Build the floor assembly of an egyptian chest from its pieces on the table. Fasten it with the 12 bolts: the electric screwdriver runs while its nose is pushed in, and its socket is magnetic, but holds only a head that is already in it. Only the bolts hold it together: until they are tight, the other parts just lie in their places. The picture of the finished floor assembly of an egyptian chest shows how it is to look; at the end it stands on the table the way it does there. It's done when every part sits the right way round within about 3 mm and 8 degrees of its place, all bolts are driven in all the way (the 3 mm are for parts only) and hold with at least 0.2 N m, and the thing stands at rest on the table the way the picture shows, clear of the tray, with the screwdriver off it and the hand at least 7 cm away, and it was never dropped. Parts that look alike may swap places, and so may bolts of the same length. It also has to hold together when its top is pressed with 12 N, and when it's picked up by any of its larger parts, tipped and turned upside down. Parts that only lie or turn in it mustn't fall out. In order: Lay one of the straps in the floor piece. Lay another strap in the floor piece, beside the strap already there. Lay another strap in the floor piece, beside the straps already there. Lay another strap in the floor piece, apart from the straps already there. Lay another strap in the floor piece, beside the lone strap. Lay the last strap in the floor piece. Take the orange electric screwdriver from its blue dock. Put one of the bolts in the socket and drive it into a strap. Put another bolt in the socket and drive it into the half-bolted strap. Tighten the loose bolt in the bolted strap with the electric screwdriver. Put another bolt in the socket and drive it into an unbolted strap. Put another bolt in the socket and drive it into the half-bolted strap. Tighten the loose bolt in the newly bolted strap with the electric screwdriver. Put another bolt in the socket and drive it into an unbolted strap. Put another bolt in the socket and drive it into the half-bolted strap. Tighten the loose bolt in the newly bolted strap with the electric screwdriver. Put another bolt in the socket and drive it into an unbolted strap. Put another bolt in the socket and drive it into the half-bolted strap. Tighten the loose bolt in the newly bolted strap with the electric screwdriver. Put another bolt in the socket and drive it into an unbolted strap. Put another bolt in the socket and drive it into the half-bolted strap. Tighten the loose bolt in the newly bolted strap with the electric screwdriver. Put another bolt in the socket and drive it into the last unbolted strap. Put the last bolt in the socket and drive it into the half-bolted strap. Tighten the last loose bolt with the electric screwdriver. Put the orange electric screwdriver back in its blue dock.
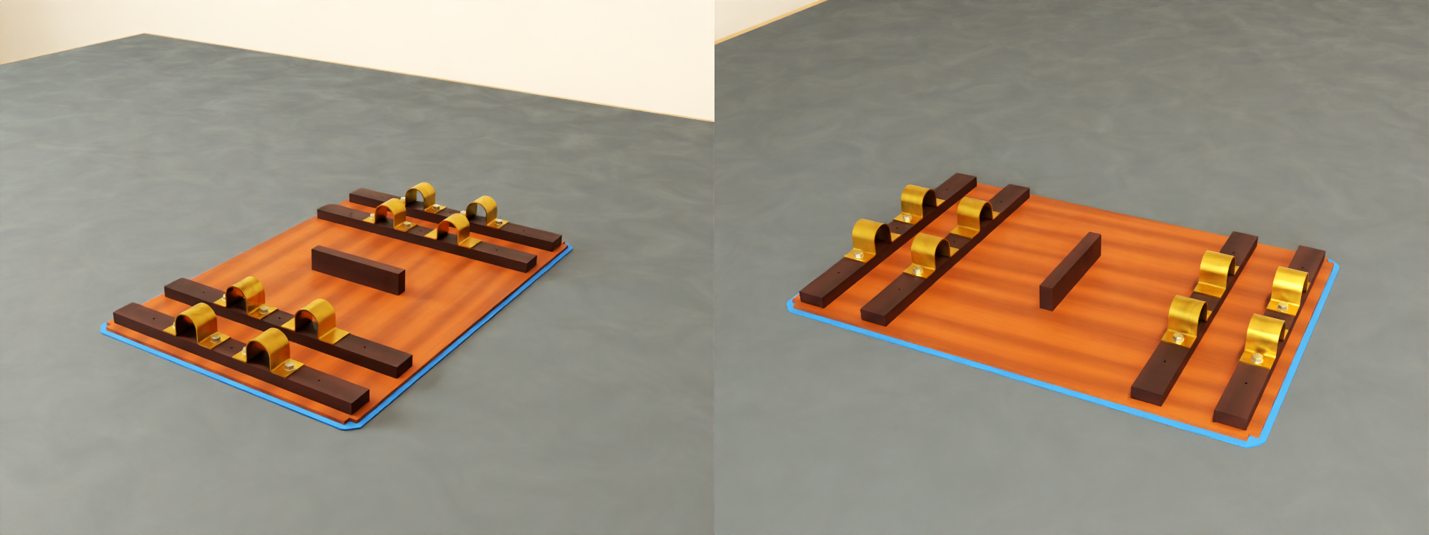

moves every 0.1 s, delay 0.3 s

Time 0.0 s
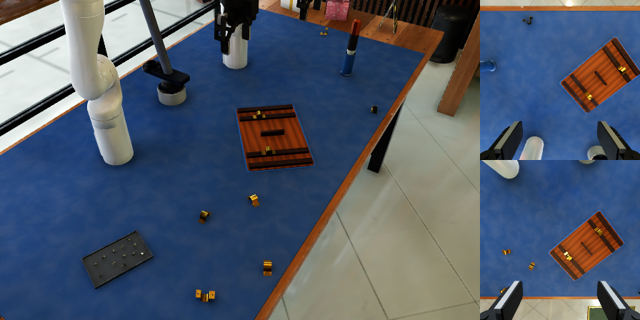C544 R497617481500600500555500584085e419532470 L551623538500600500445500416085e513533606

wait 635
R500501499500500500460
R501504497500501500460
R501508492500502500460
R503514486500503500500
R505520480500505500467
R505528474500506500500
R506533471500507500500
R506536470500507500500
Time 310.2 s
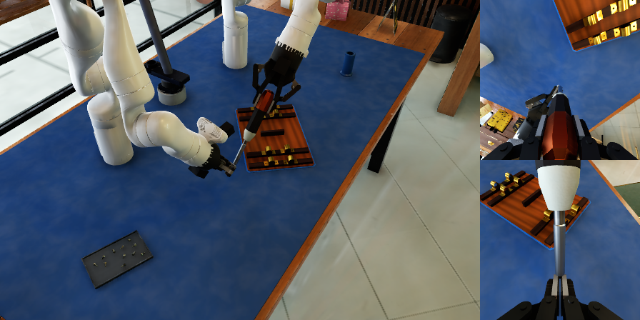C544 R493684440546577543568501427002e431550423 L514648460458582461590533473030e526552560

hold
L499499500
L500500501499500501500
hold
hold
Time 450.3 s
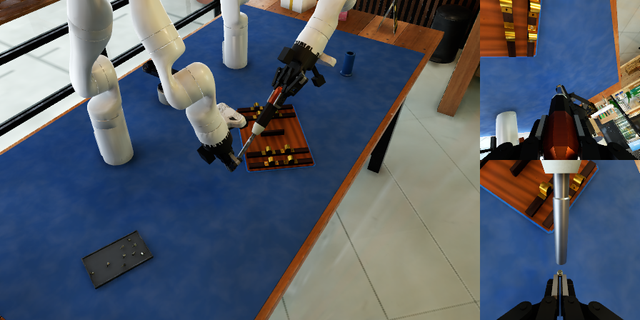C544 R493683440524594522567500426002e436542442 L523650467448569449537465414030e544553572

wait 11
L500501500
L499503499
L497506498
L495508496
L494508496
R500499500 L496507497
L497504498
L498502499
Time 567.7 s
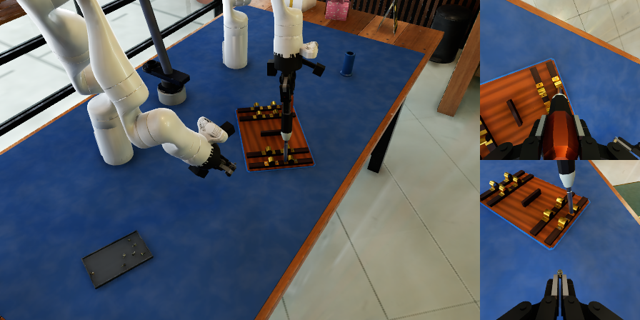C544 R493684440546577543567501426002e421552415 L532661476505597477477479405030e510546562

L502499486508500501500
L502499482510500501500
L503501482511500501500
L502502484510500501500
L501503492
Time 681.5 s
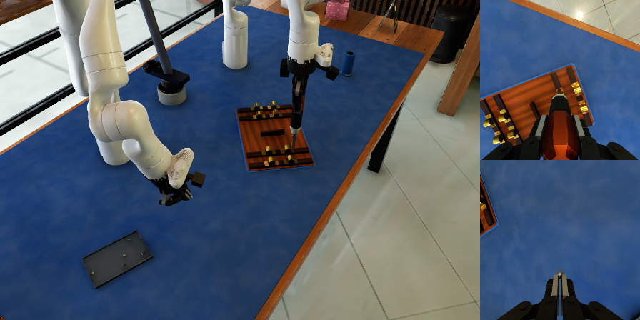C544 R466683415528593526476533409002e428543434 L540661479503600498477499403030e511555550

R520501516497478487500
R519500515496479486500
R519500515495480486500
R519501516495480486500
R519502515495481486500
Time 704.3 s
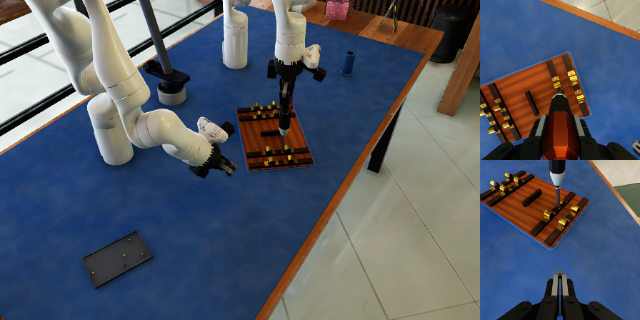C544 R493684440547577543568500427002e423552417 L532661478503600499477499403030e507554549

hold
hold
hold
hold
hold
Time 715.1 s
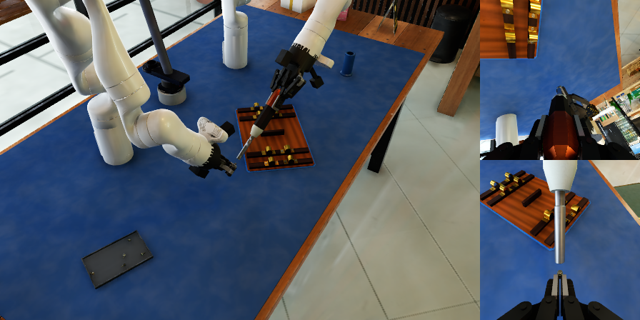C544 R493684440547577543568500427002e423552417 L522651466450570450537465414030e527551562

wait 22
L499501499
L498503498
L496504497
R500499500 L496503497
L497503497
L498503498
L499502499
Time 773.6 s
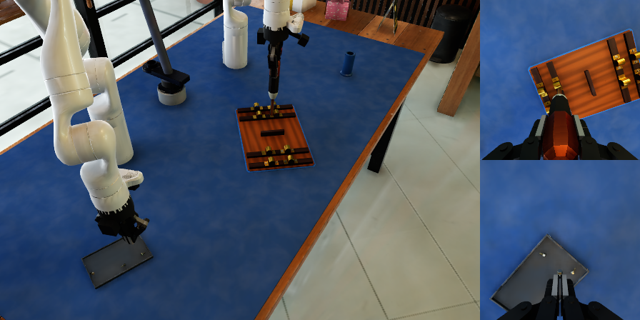C544 R435692390506600506597496477002e413546422 L526661523503600499477500403030e500536584

R536488530511511492500
R538490530511511492500e502500500
R539492530511511493500
R540494530512511493500
R541496531513511493500 L500502500
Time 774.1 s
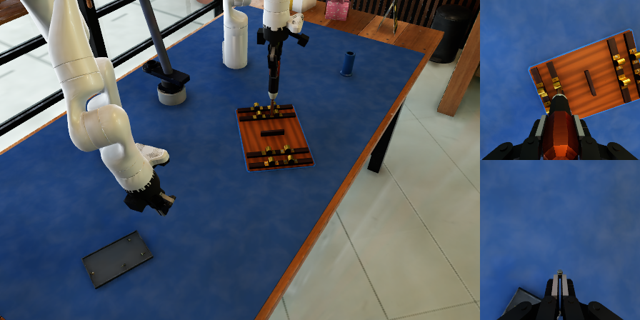C544 R454685406521596520590490457002e411544427 L526661523503600499477499403030e500536584

R542498533513511493500 L500500500
R541500533513510494500 L500498500
R538502532512509494500
R535503529511508495500
R531504526509507496500
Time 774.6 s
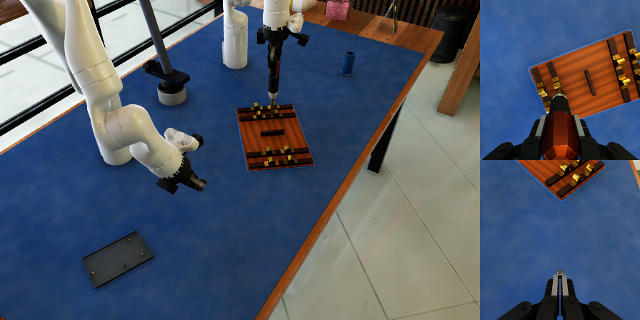C544 R475683423536587534578492438002e414546423 L526660523503600499477500403030e500536584

R525504522507505497500
R517503518504503498500 L500500500
R511501513502502499500
R506500509
R503500505
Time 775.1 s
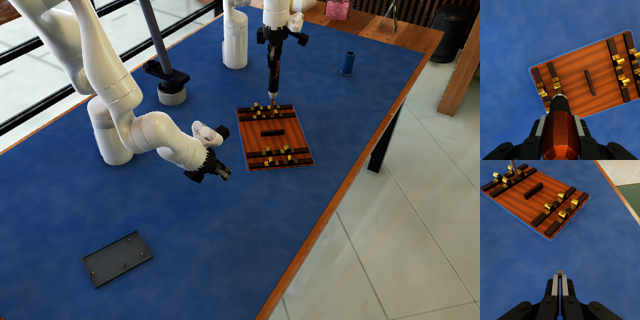C544 R491684436545578543570499429002e418552414 L526660523503600499477499403030e500536584

hold
hold
hold
hold
hold
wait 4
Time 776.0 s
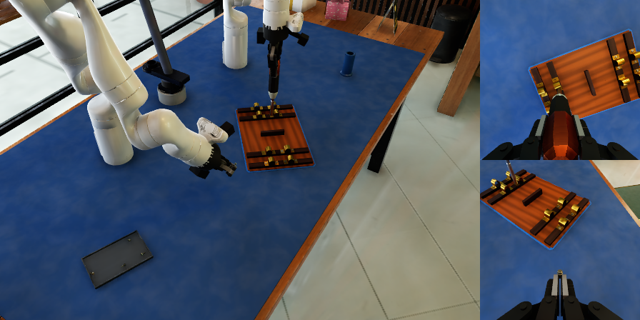C544 R493684440546577543569499428002e419553414 L526660523503600499477499403030e500536584

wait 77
L498501501
L496501502
L493501500502500498500
L490502496504500496500e490504487
L486502490508500493500
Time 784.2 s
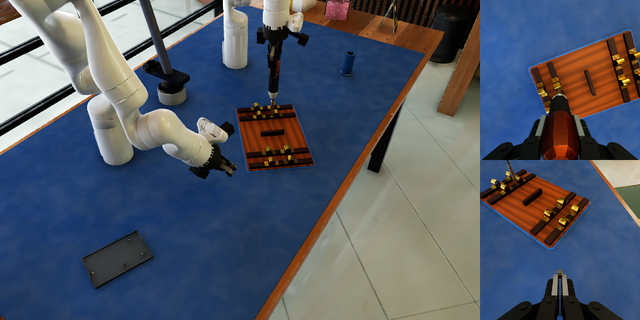C544 R493684440546577543569499428002e419553413 L526660523503600498477499403030e500535585

L482503486510500490500
L479506484511500488500
L478508484511500487500
L477510484512500486500
L478512485512500486500
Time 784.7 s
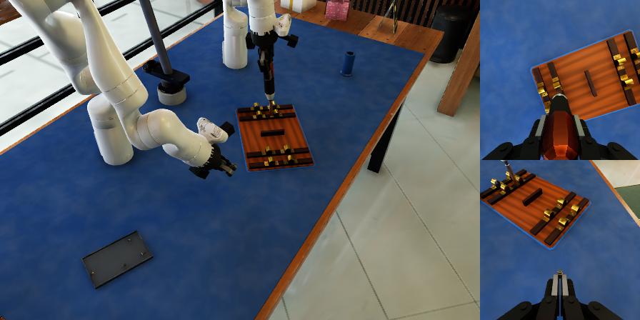C544 R493684440546577543569499428002e419553413 L520661519517598507478511403030e493538577

L480513487511500487500
L483513488510500488500e466535464
L486511491508500490500
L490508494506500493500
L495500497
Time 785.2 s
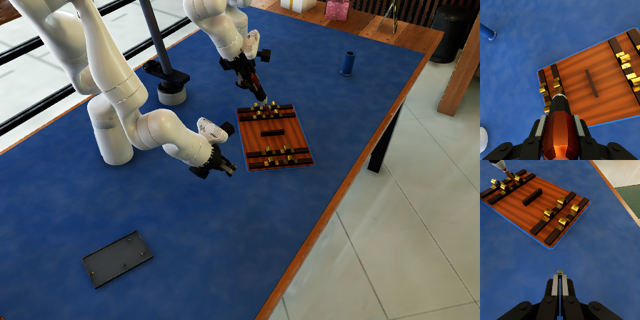C544 R493684440546577543569499428002e419553414 L509665511542587527484536408030e476552554

L497494498502499499500
L497491498
L498493497501500500500
L499496499
hold
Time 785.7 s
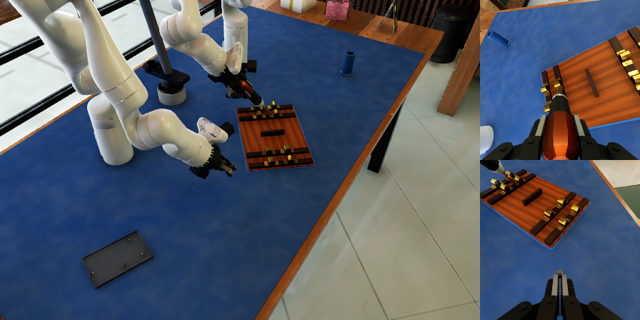C544 R493684440546577543569499428002e419553414 L504668507551579534489545412030e467561546

hold
hold
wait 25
L499496499
L499492498
L499487496498499501500
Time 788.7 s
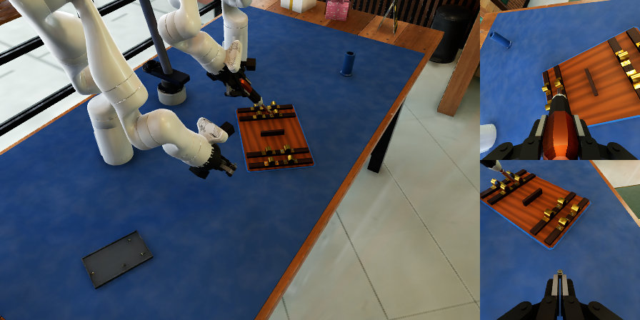C544 R493684440546577543569499428002e419553413 L504666507551579534489546412030e467561546

L500483494495498503500
L502476490492497506500
L505470485489496510500
L509468480485495514500
L512468477481493517500e534472531
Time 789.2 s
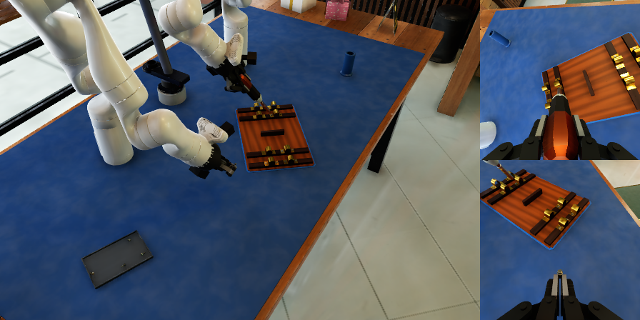C544 R493684440546577543569499428002e419553413 L504660505548582532489541410030e469559548

L514471476480492519500
L514474477480492520500
L515480478481491521500
L514485479482492521500
L514491480484492520500
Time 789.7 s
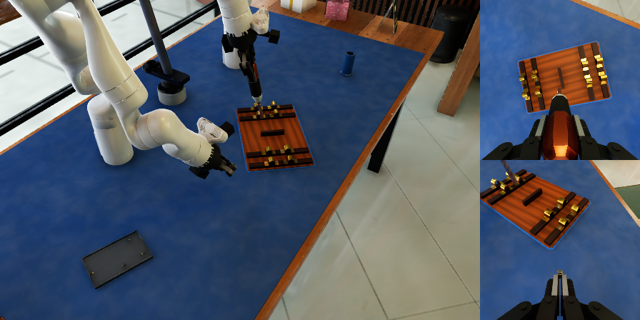C544 R493684440546577543569499428002e419553414 L509645494520598508493509401030e485546561

L513495480485493519500
L512499480486493518500
L512502481488493518500e524503498
L510506481489494518500
L509509480490495518500
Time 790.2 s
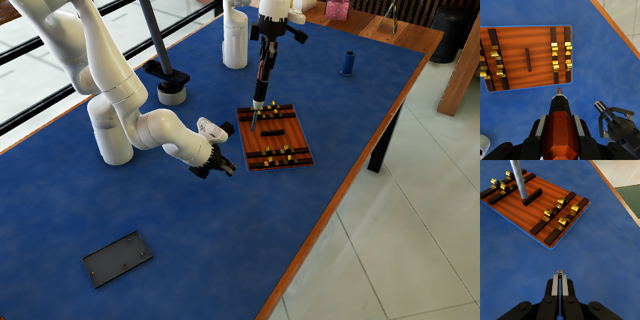C544 R493684440546577543569499428002e419553414 L516640483485596478509479403030e501540571

L508512480490495518500
L507514480491495517500
L505516482492496515500
L502515485494497512500
L500513488496498508500
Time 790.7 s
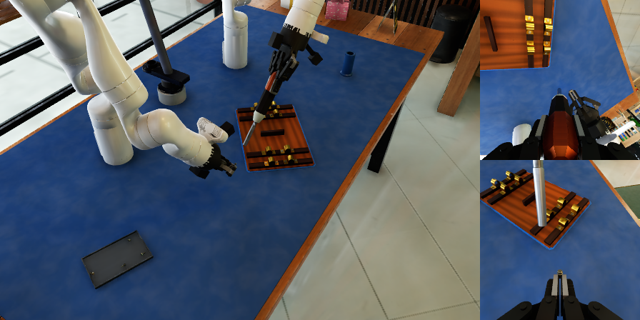C544 R493684440546577543569499428002e419553414 L521644473460582458528467410030e516544568

L498510492497499505500
L498506495
L498503498
L499501499500500501500
hold
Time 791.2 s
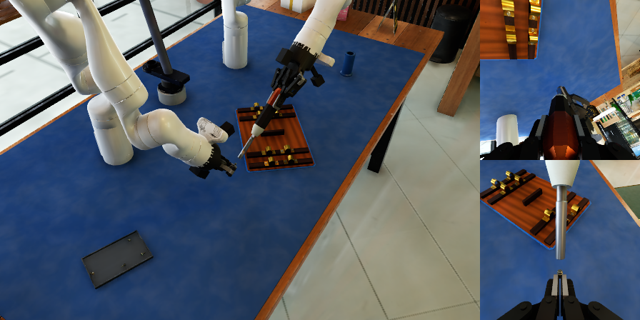C544 R493684440546577543569499428002e419553414 L522651466450571450536465414030e527550563

L500499500
L500498500499500501500
hold
hold
hold
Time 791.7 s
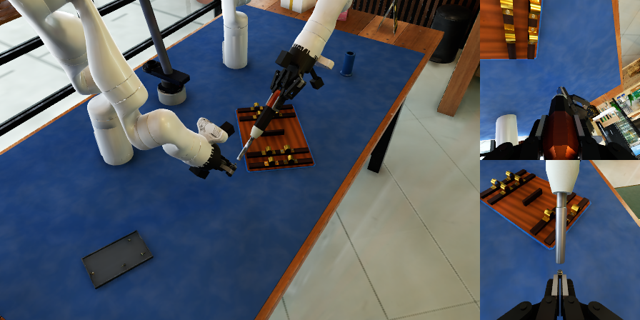C544 R493684440546577543569499428002e419553413 L522652466450571450537465414030e528551562

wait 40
L500500499
L499502499
L498503498
L496504497
L497504497
L498503498
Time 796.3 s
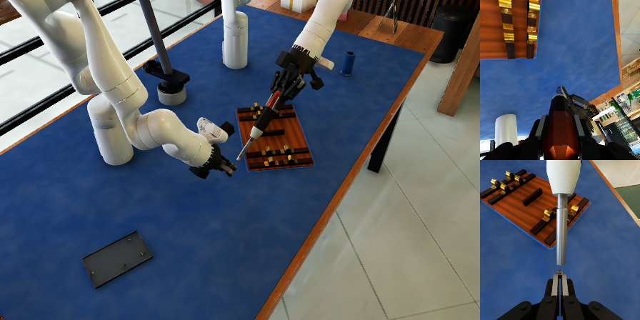C544 R493684440546577543569499428002e419553414 L521652466449570450537465414030e528552562

L499502499
hold
R500499501 L499500500
L498499499
L497497498501500499500
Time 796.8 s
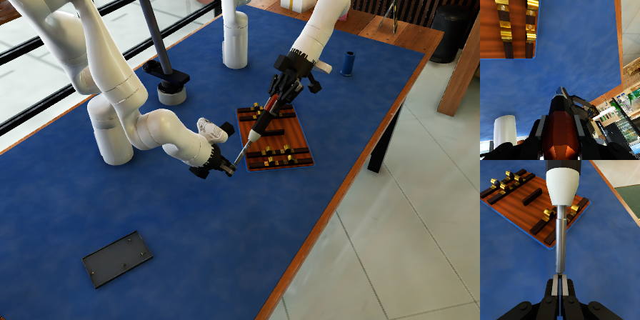C544 R493684439546577543569499428002e419553413 L520654464449570450537465414030e529552560

L495495496501500498500
L492492494504500496500
L489489490506500493500
L487487488507500491500
L487489489507499492500
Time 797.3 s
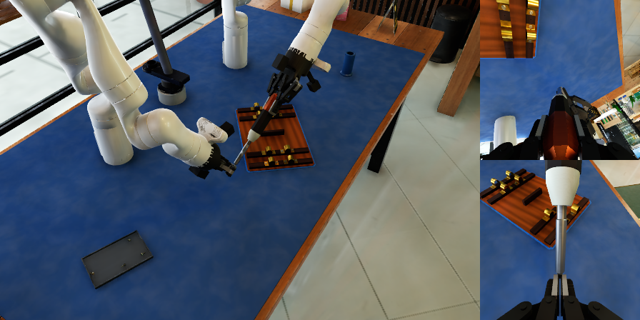C544 R493684439546578543569499428002e419553414 L519653464451572452536466413030e527552560

L492494493508492499500
L496499497509484507500e488502494
L499501499509479511500
R501499501 L498500499510478510500
L497499498511478509500
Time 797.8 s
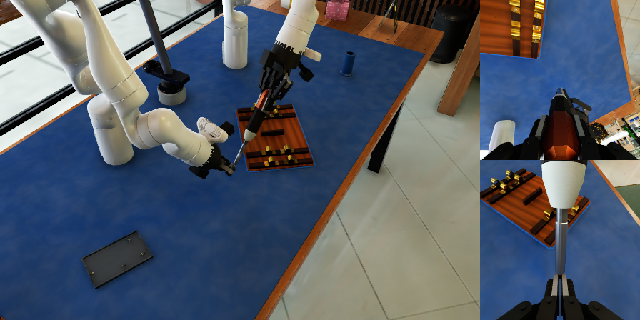C544 R493684440546578543569499428002e420553414 L515647459462584462540478411030e515551556

L498499499510479510500
L500499499510479511500
L499499499510478511500
L498499499511478510500
L498499499510478510500
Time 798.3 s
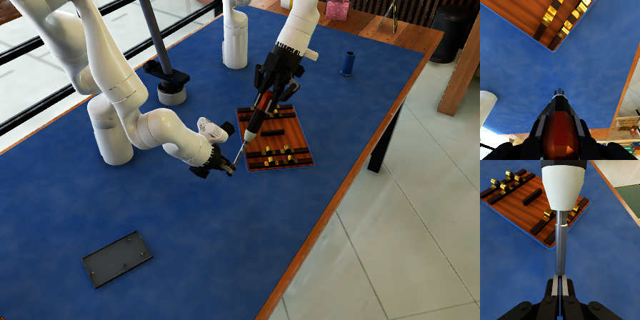C544 R493684440546577543569499428002e420553414 L515648460461584463573504432030e512552554

L499500499510479510500
L499500499510479511500
L499499499510479510500
L499499499510479510500e493503495
L499499499507486507500
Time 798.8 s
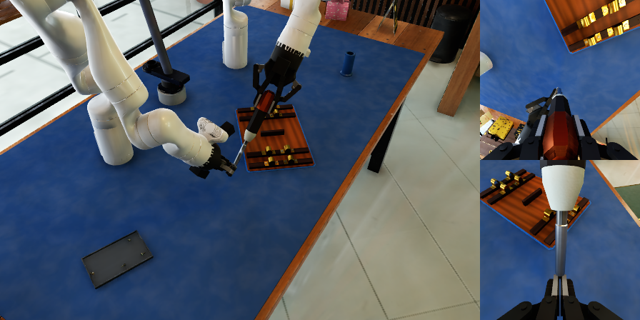C544 R493684440546577543569499428002e420553414 L515648459459584465590530468030e510553552

L499500499
hold
hold
hold
hold
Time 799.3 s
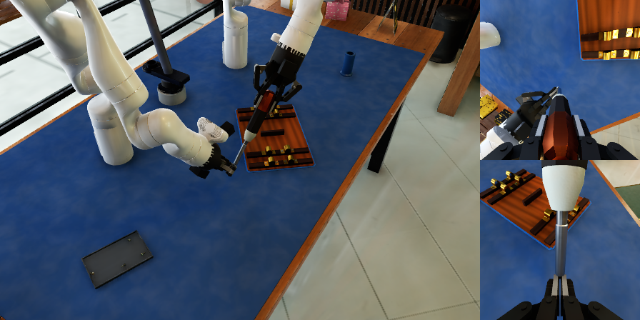C544 R493684440546577543569499428002e420553414 L514648459458584465590543495030e508554550

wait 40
R500500500500500499514
R500500500500500499510
R500500500500500500500
hold
hold
hold
hold
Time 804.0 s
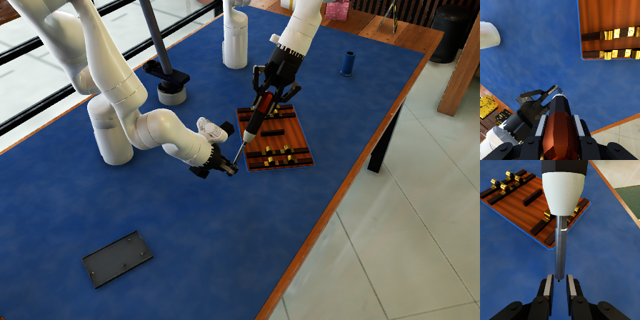C544 R493684440547577543569499428016e419553413 L514648459458584465590543494030e508554550

L501498500
L501497501
L502496502
L503493503
R499499499 L505491507499502498500
R498497498 L508489511498506496500
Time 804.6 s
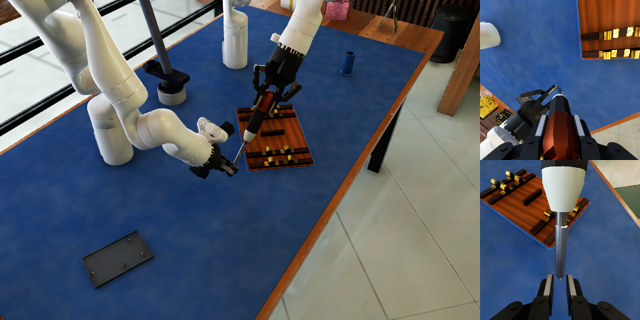C544 R493684440547577543569499428016e419553414 L514647459458584465590543494030e508554550

R494495495500501501500 L509488518497511493500
R489494492500503503495e500490514 L510490524497515491500
R483494487501507506500 L509490530496519488500
R477494483501509510500 L511493534496523485500
R471496479501513513500 L510494535496525485500
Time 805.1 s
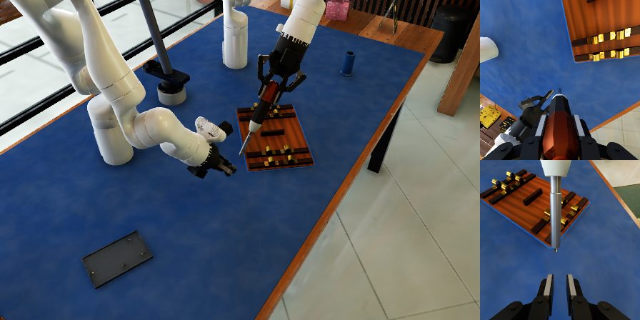C544 R492683438546578543569499427016e418552415 L518643466461586467592535483030e508551554

R468499476500516515500 L510496535496526485500
R463502475500518516500 L510498535497527485500
R462504475500519517500 L509499535498528486500
R460506475499520517500 L509500535499528487500
R461507475498520516500 L511502535500528487500
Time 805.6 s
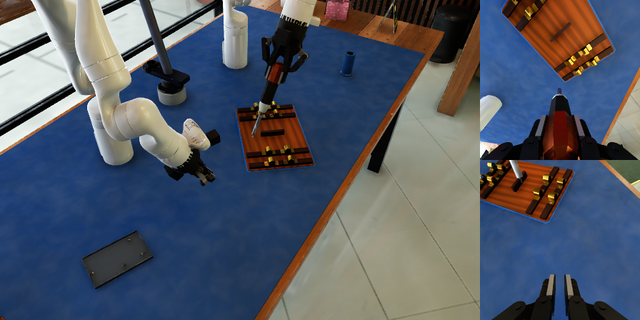C544 R478681428538586534549512414011e418545427 L523640484473593475581508442030e506543566

R461508473497521515500 L511504534501528488500
R462509474497521515500 L510506534502528488500e494493516
R462510474496521514500 L510507535502528489500
R462512475495522514500 L509507534503528489500
R463514475495522513500 L511510533504528490500
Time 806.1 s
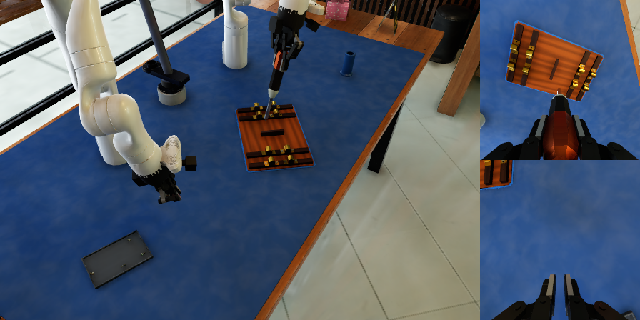C544 R457684414523595520509518402011e420541435 L528642502486598485542492409030e504538578

R465516475494521512500 L509513530504527491500
R469518478494518510500 L508515526504522493500
R474518484495515508500 L505515520503516495500
R480516489496510506500 L504514513503510497500
R487514493497506504500 L502511507502506499500
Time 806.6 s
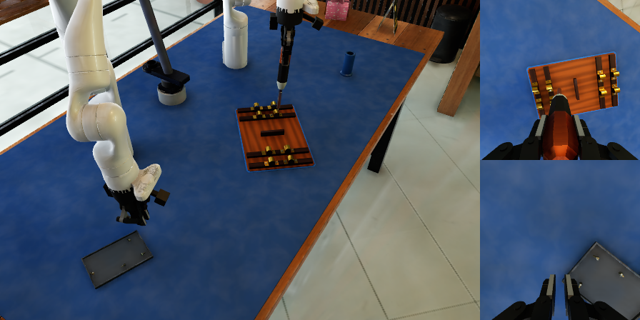C544 R438691400507600506468508406011e425542434 L533648519499600494491494401030e502535587

R494510496498503502500 L500508502
R497506499 L500506501
R499503500
L499500500500500499500
hold
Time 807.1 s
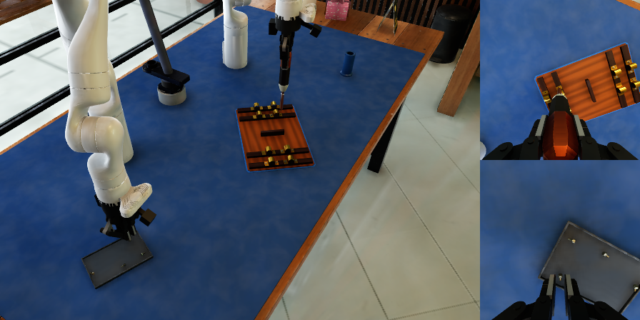C544 R430698396500600500455500411011e430546428 L535654524503600498477499403030e502535587

hold
hold
hold
hold
hold
hold
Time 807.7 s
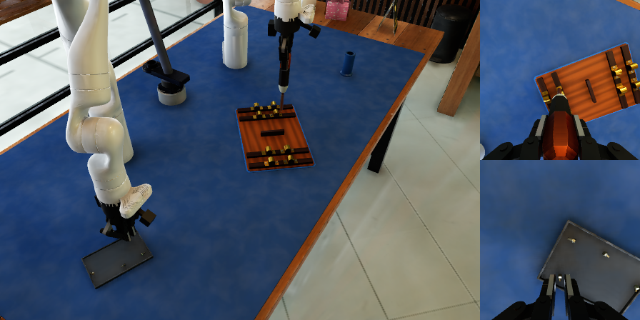C544 R430699396500600500455500411011e430547428 L534655524504600498477499403030e502535587

hold
hold
hold
hold
hold
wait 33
